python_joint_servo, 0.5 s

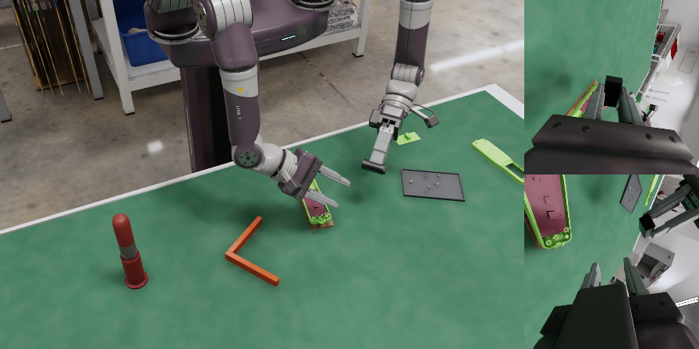R joints -2 57 26 85 -66 -55 -109, 542 -9 880, 42 76 -50, -24 62 75, 43. L joints 12 43 39 92 -67 -53 -82, 509 115 895, 52 -64 -56, 36 -42 83, 27. Torso joints 756. Base. Camera 1166 -502 1682, -64 32 -69, 44 90 1
right.servo_j([-0.031, 0.992, 0.461, 1.481, -1.156, -0.956, -1.895])
right.gripper.move(0.043)
left.servo_j([0.208, 0.748, 0.673, 1.600, -1.173, -0.928, -1.423])
left.gripper.move(0.027)
torso.move(0.756)
base.move(0.000, 0.000, 0.000)

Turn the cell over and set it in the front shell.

right.servo_j([0.062, 1.096, 0.456, 1.478, -1.471, -1.336, -2.136])
left.servo_j([0.246, 0.850, 0.696, 1.463, -1.417, -1.181, -1.701])
left.gripper.move(0.021)
torso.move(0.762)
